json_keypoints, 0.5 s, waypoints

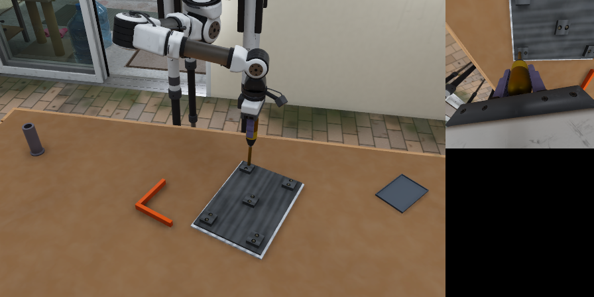R 580 224 932, 0 0 -100, 99 -13 0, 35. Base. Camera 1552 299 1671, -75 -13 -64, -17 98 1
{"arm": {"points": [579.1, 224.9, 1051.5, 552.2, 228.0, 931.4, 606.9, 220.7, 931.7]}, "base": [0.0, 0.0, 0.000]}

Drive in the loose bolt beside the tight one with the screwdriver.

{"arm": {"points": [579.4, 223.4, 1056.2, 569.2, 224.9, 936.2, 590.0, 223.0, 936.2]}, "base": [0.0, 0.2, 0.000]}
